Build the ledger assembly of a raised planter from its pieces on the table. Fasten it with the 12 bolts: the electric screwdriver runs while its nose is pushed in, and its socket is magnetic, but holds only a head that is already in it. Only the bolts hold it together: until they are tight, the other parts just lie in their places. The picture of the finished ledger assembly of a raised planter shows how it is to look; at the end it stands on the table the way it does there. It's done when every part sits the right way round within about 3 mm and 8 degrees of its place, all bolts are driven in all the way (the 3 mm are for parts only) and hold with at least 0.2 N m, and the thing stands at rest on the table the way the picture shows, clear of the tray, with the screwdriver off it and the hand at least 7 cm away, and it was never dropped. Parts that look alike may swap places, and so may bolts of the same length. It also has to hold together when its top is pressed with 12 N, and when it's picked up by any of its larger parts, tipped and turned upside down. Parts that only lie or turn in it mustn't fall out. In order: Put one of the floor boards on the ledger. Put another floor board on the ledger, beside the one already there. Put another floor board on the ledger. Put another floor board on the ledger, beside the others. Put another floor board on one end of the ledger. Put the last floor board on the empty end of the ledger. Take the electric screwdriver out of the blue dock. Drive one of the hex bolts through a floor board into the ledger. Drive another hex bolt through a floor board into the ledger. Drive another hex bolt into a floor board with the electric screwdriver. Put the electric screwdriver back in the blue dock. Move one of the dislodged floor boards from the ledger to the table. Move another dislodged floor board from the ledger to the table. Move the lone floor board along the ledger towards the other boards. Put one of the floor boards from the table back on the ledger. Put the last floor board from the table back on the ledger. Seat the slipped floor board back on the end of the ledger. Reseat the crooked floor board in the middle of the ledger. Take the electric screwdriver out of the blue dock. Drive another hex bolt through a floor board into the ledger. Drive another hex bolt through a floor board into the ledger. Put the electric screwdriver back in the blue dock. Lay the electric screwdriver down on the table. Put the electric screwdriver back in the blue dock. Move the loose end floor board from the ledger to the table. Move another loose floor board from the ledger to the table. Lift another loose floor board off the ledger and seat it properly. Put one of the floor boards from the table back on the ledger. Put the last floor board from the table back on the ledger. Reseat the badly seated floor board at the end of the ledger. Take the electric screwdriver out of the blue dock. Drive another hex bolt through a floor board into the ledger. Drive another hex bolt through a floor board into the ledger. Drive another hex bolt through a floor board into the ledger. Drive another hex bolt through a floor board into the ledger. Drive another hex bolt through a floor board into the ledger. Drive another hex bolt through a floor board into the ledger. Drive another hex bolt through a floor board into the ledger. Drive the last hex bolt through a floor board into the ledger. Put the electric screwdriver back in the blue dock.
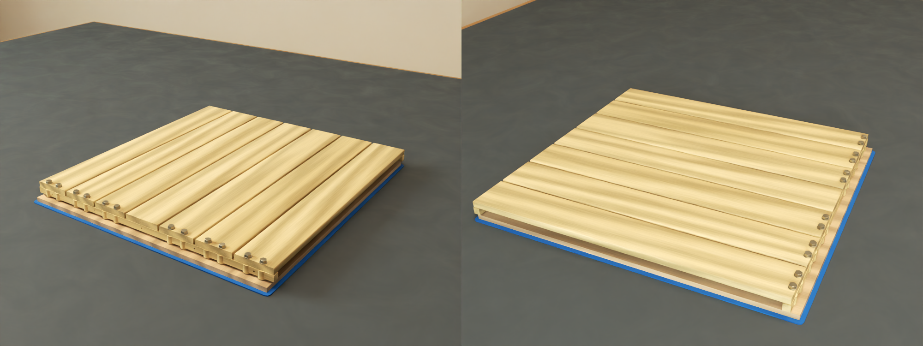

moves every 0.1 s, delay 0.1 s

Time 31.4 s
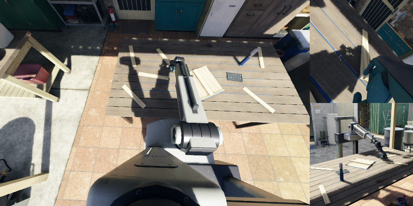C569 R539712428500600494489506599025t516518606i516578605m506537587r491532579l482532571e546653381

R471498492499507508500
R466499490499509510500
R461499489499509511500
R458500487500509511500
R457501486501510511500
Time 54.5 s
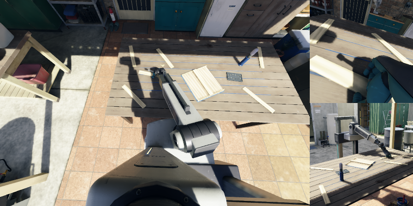C569 R495721418462593503523506597024t516518607i517578604m506536587r491532579l482532570e517663367

Ri499501501
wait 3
R500503500499500501500i499502502
hold
hold
Rt500501499i499500501
Rt500504498i500496501
Rt501504498
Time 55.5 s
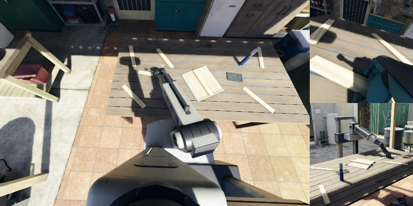C569 R495721418462592503523506597023t516519606i516578605m506536587r491532579l482532570e517663367

Rt501504498i501495500
Rt501500500
Rt500499500i501495500
R501503500i500496501
Ri500496501
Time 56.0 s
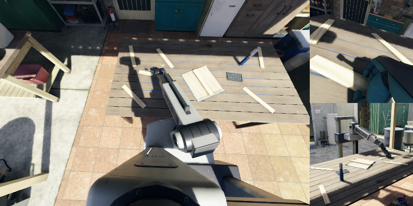C569 R495721418462592503523507597018t517521605i518573604m506536587r491532579l482532570e517663367

Ri500499501
Rt500504499i500498499m500500499r500499499
Rt500505499i500497499m501499497r500499496l501500498
Rt500505499i500496499m501498496l501499496
Rt500505499i500495499m500498496r500499496
Rt500506499m500498496r500499496l501499496
Rt500507498i500494499m500498496r500499496l501499496
